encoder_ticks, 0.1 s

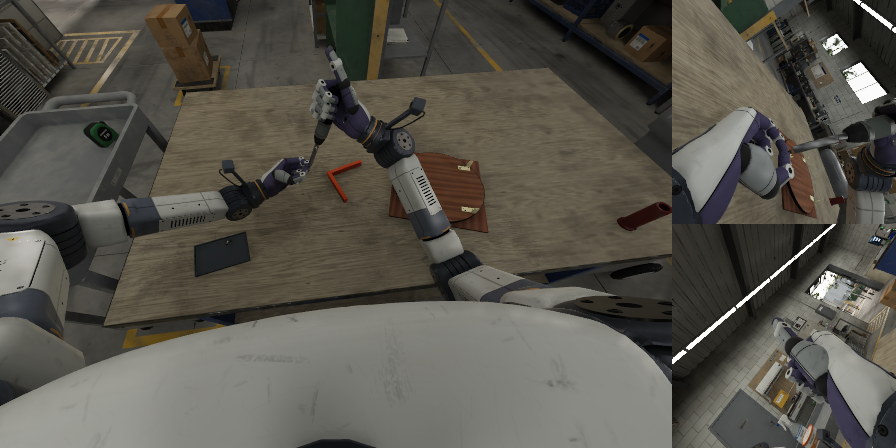R joints 24 13 -18 98 126 -41 11, 534 -9 364, -32 86 41, 94 22 27, 0, tips 68 94 80, 22 35 65, 5 32 59, -12 29 55, -28 36 67. L joints 68 39 -109 87 60 33 111, 559 2 143, -16 -98 12, -97 18 16, 0, tips 18 -40 106, 19 -52 108, 6 -44 66, -10 -42 59, -21 -41 53. Torso joints 671. Base. Camera 116 -9 605, 49 -6 -87, -13 -99 0
2325,2196,1839,3166,3481,1579,2169,0,68,94,80,22,35,65,5,32,59,-12,29,55,-28,36,67,2816,2489,812,3038,2730,2425,3307,0,18,-40,106,19,-52,108,6,-44,66,-10,-42,59,-21,-41,53,671,0,0,2048

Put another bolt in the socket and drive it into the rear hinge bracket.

2333,2194,1842,3150,3495,1546,2160,0,64,96,80,22,36,61,5,36,56,-11,31,52,-28,37,63,2842,2484,784,3026,2698,2435,3340,0,19,-44,104,20,-49,106,6,-44,66,-10,-41,59,-21,-41,53,671,0,0,2048
